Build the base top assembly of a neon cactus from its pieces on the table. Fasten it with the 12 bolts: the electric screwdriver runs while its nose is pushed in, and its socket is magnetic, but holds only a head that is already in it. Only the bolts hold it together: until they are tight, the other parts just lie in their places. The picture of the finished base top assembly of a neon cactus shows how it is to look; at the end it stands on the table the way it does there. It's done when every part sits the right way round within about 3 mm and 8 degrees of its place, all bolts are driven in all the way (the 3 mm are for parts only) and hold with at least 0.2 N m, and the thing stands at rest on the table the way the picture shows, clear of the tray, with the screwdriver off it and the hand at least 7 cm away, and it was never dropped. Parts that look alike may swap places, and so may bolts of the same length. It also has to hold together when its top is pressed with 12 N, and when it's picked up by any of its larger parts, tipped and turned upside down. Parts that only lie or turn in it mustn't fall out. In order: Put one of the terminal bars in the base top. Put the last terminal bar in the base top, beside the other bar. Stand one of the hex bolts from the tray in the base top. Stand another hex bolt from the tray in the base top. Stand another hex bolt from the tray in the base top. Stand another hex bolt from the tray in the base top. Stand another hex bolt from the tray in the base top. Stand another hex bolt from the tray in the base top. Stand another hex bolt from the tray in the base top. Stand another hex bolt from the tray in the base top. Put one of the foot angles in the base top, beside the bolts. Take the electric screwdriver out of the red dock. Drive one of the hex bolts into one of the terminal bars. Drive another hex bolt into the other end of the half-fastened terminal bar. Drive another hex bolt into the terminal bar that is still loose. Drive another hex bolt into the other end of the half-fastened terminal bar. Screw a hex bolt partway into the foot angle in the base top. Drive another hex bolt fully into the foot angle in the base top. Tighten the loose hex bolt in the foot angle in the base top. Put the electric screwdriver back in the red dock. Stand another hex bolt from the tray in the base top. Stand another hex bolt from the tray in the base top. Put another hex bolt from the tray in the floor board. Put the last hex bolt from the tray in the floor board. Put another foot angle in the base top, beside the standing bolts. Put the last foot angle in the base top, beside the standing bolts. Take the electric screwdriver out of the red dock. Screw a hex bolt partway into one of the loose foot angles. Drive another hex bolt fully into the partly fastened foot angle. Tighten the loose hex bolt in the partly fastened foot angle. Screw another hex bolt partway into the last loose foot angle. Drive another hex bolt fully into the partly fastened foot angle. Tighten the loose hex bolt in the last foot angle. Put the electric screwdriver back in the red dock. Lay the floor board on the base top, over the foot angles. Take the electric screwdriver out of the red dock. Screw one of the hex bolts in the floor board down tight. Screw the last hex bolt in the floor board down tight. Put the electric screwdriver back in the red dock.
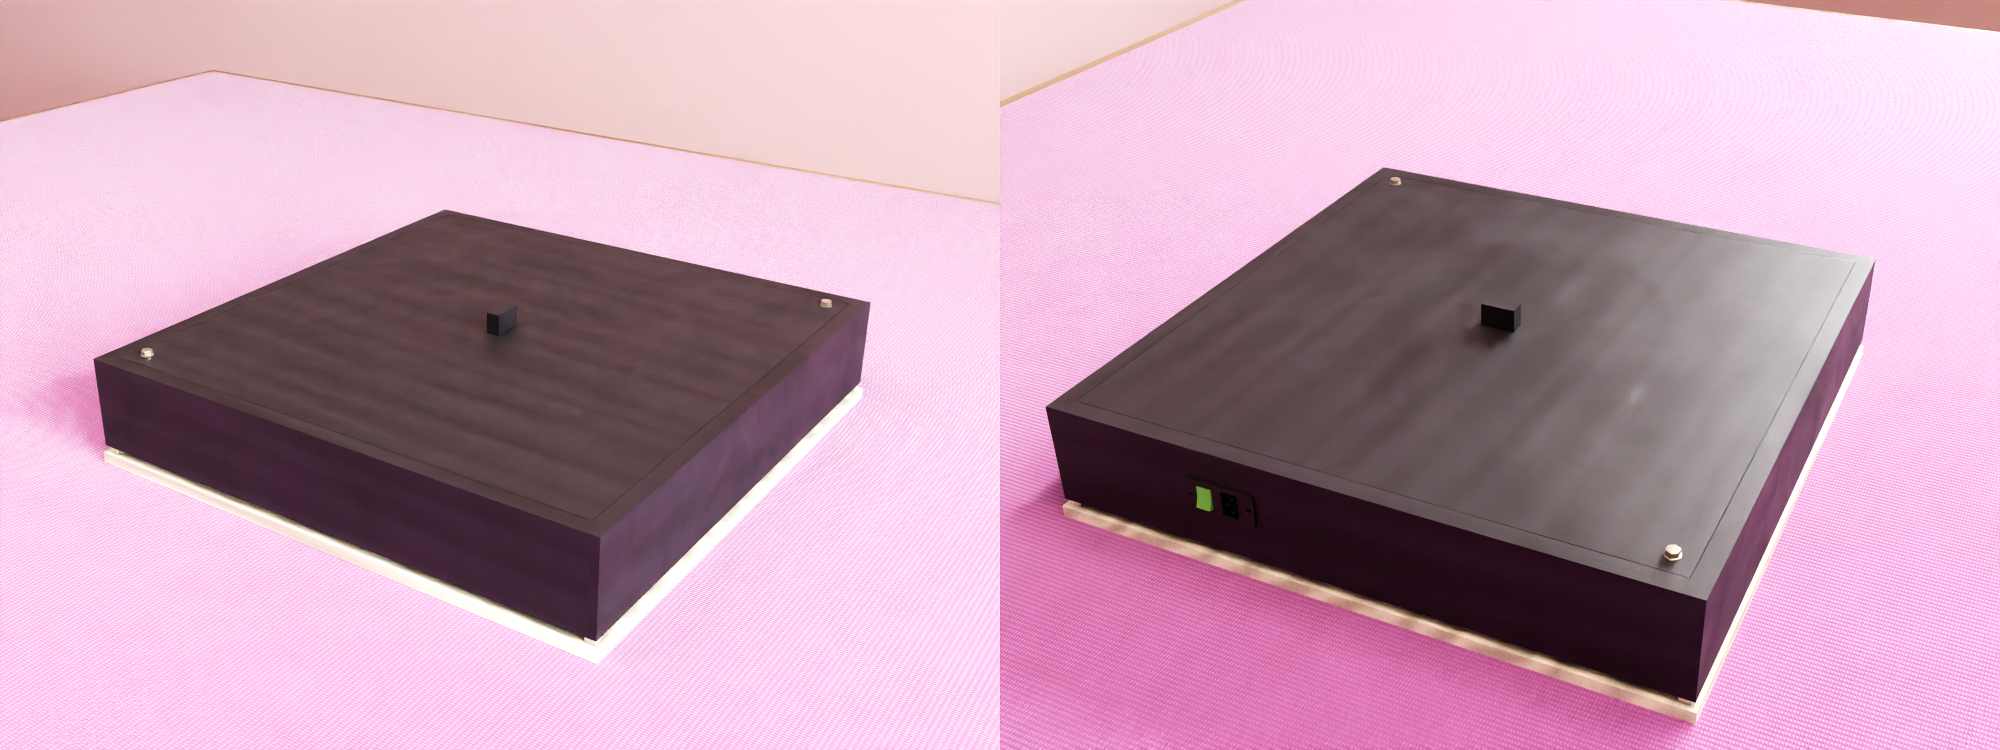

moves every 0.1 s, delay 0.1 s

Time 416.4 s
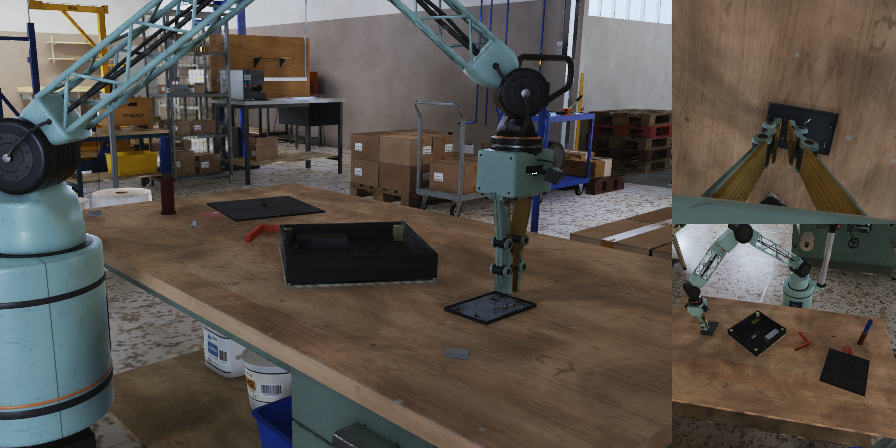C512 R578592543500600499424500435012e483438552

hold
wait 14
R498502502
R492506509
R488510514
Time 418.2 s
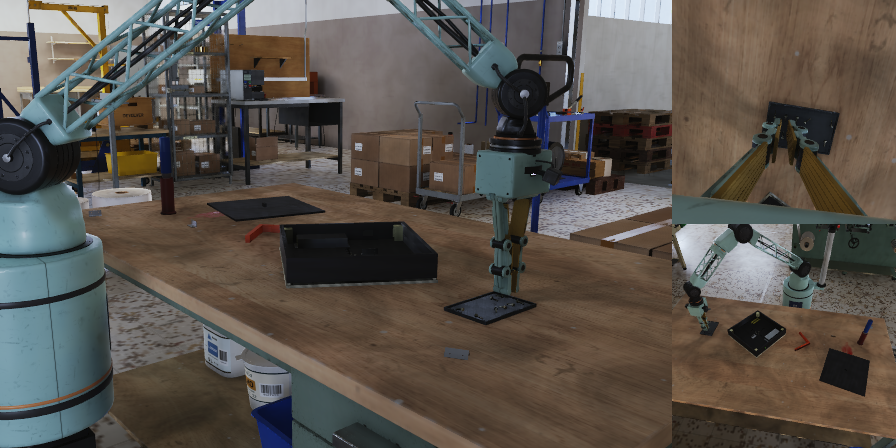C512 R577593544500600500424500435012e483437552

R490511513
R493512508
R496510503
R498507501
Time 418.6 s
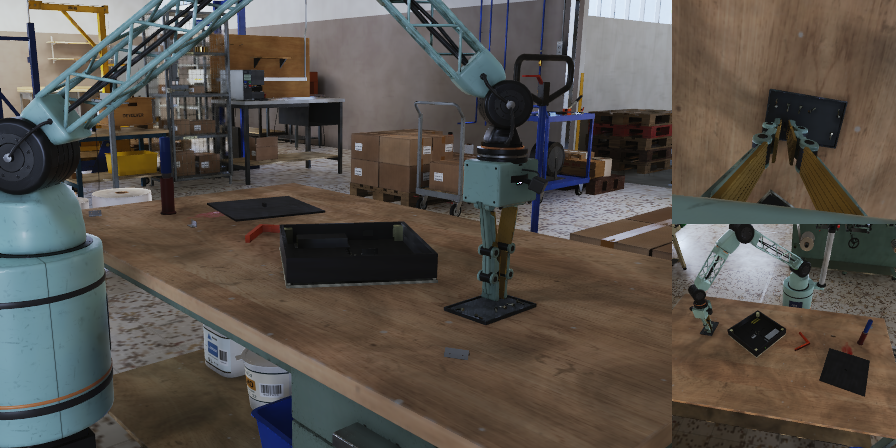C512 R573598548500600499424500435012e483437555

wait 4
R500502500
hold
R500502500500500500494
R500502500500500500494
R500502500500500500494
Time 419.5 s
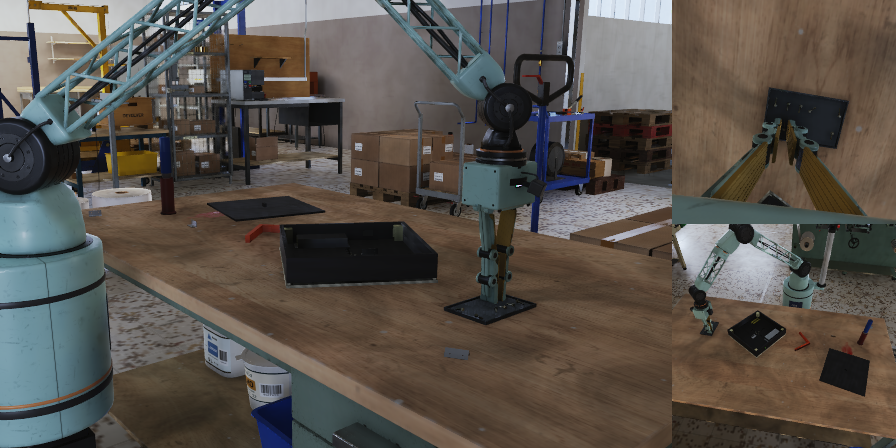C512 R573598548500600500424500435012e483437554

hold
hold
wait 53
R500499500
R501491500
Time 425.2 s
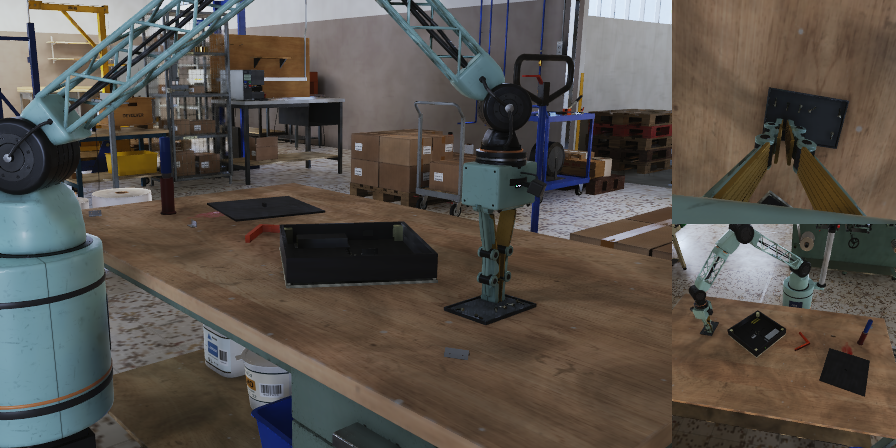C512 R573598548500600500424500435006e483437554

R497483504500501500500
R486478513500504500500
R475480522500506500500
R468481527500508500500
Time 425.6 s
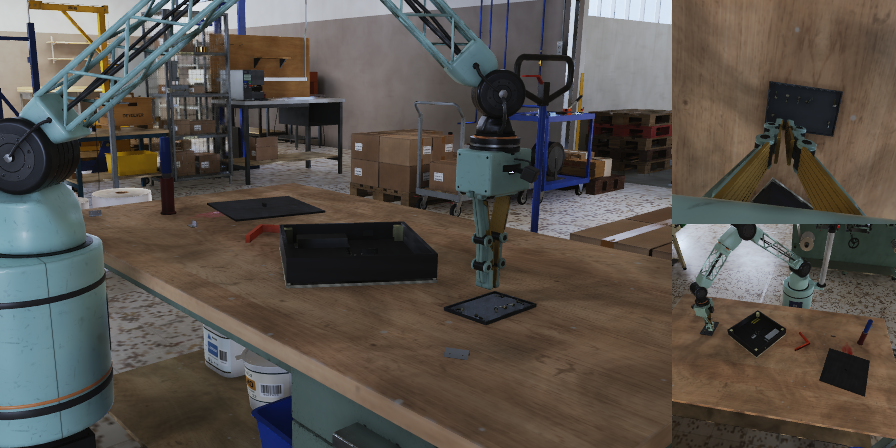C512 R568590553501600500421500439006e477429558

R464484530500509501500
R462485532500509502500
R463484531500509502500
R463483530501510502500
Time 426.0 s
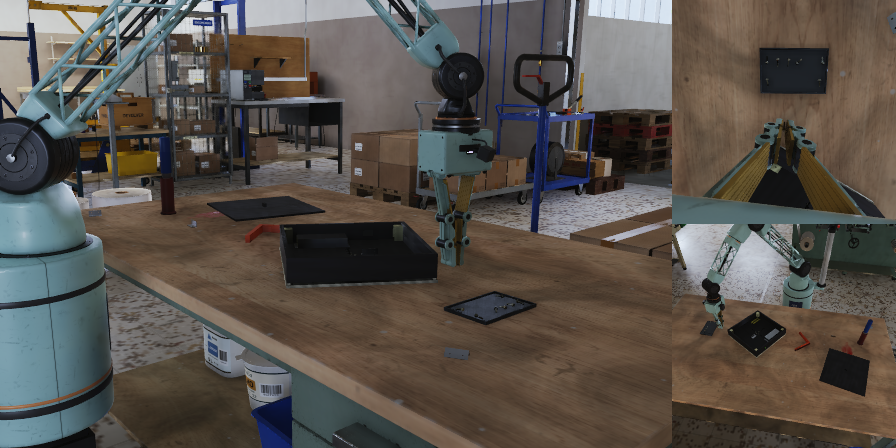C512 R552583567502600499413501450006e465417565

R463483530501510502500
R463483532501509502500
R464484533501509502500
R464483532501509502500
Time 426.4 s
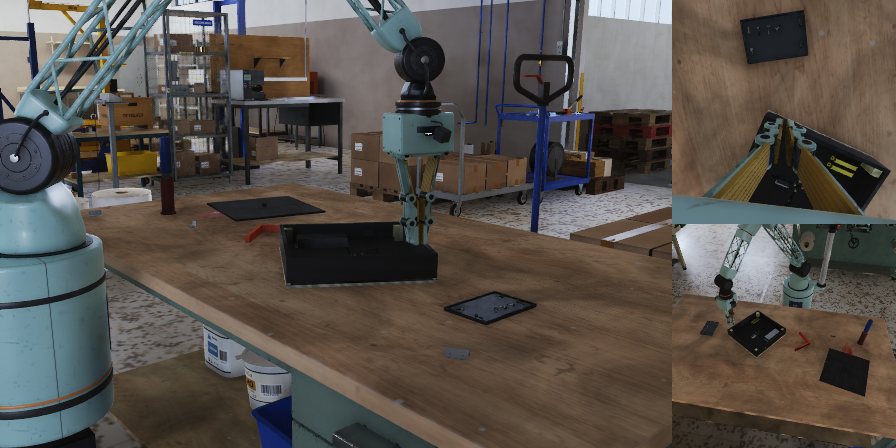C512 R536576580502600499407501463006e452407573

R464483532501509502500
R464483532501509502500
R464488531501509502500
R464495531501510502500
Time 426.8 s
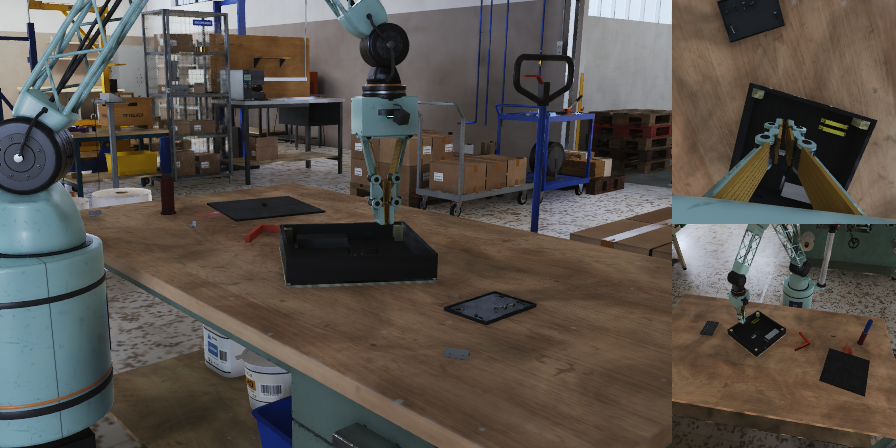C512 R520569594502600499403502476006e439399579

R468508528501509502500
R477527519501506503500
R487540511
R495540506
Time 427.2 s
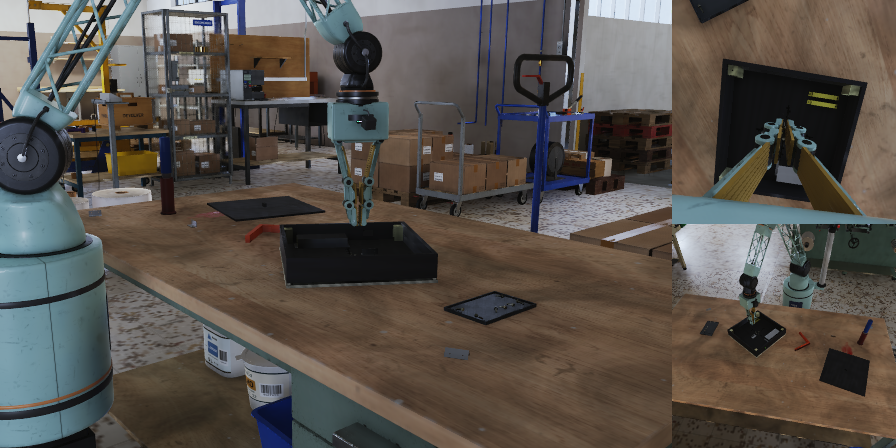C512 R510579603501600498401501486006e440400586

R498531503
R500521500
R500513500
R499506500
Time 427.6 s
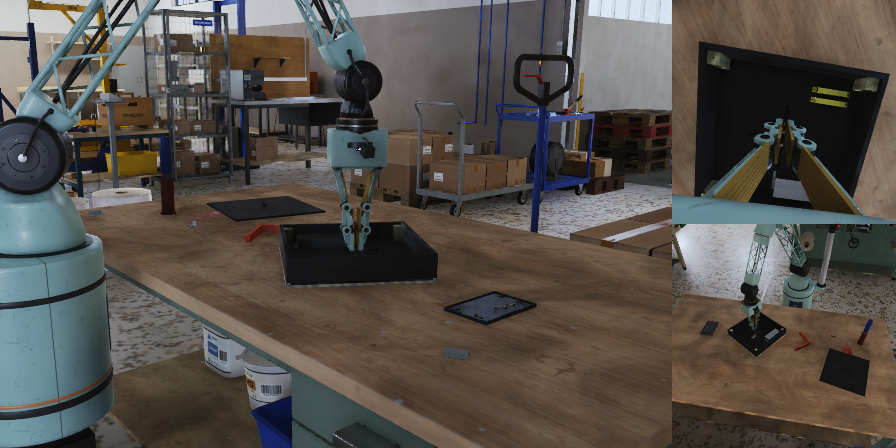C512 R509589603499600499401499486006e448405588

hold
hold
hold
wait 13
R500503500
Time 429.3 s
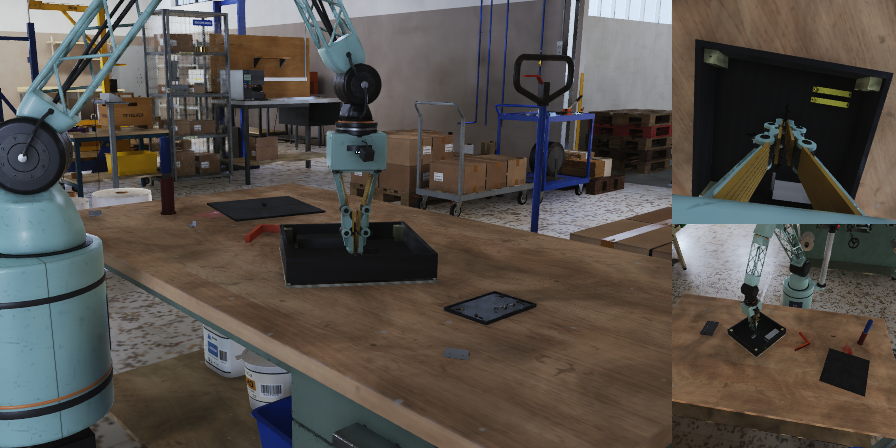C512 R509589603500600499401500485006e448405588

R500509500500501500500
R499511500
R499509500
R499505500
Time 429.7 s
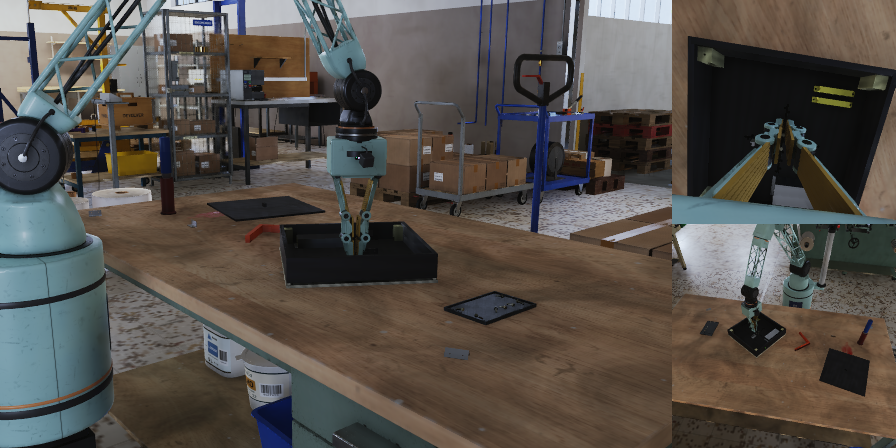C512 R509593603500600499401500486006e451407588

hold
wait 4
R500500500500500500506
hold
hold
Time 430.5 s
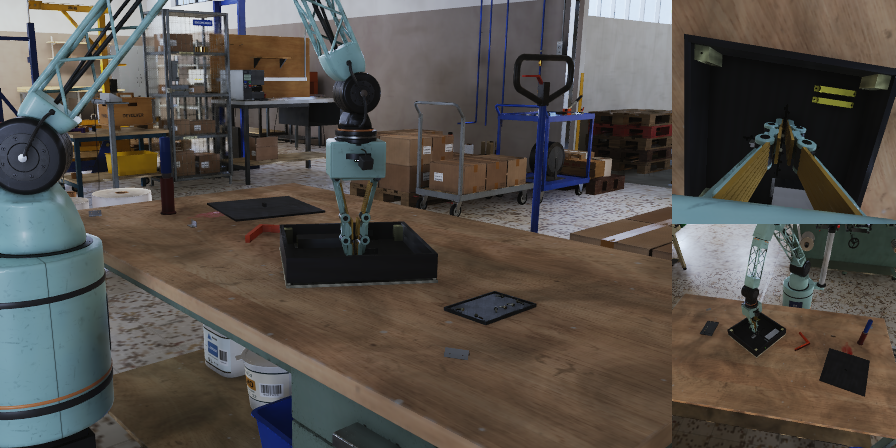C512 R509594603500600499401500486006e451408588

hold
hold
hold
hold
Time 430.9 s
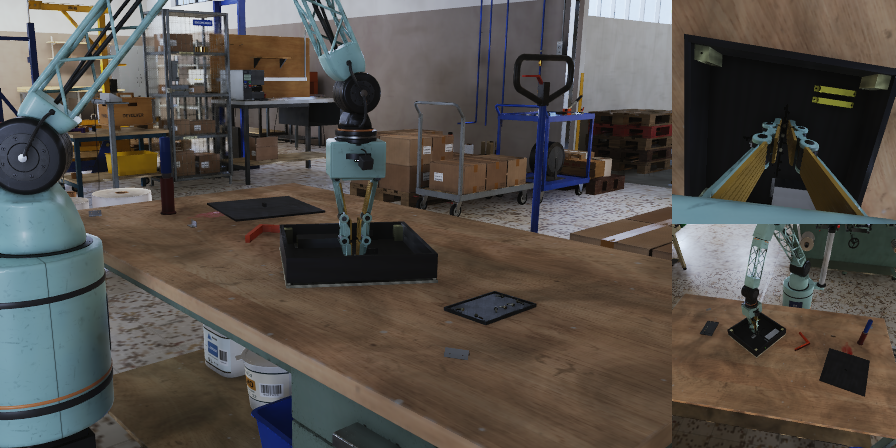C512 R509594603500600499401500486012e451408588

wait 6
R500494500
R499486500
R502474498500499500500
R506465495500499500503
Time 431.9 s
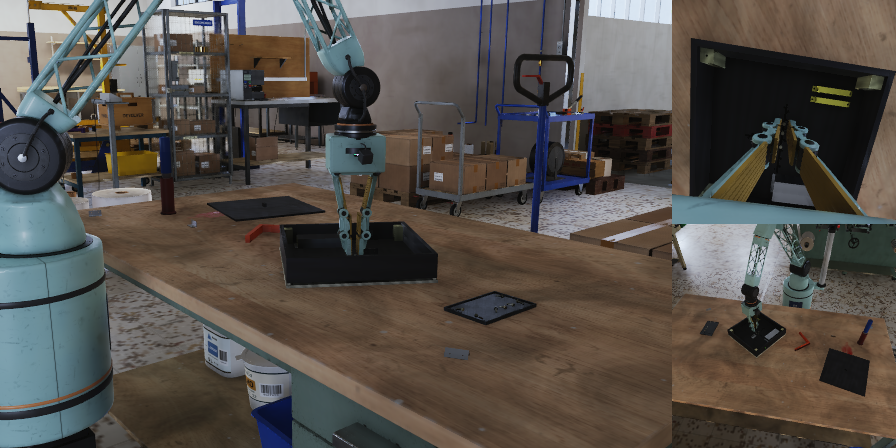C512 R509588603500600499401500486013e446404587

R517469485500497500500
R530482474500494500497
R539495466500493501500
R539499463500493501500
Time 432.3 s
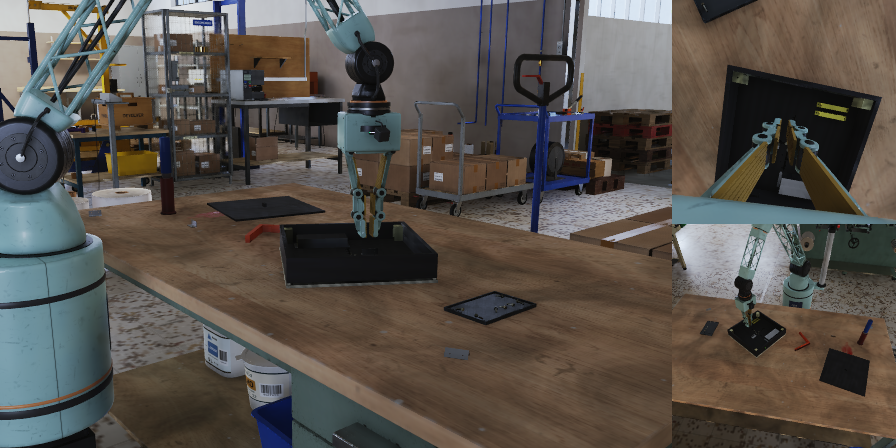C512 R520578593500600500402500479011e446403580

R540502462499492500500
R540504463499492499500
R541504463499492498500
R540504463499492498500
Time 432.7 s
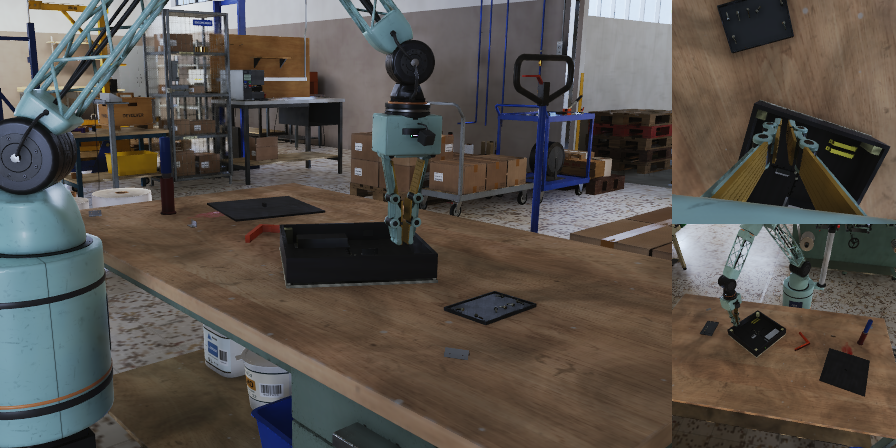C512 R537579577499600501406499467011e456410570

R540504463499493499500
R542505462498493498500
R541505463498492498500
R540503465499492498500
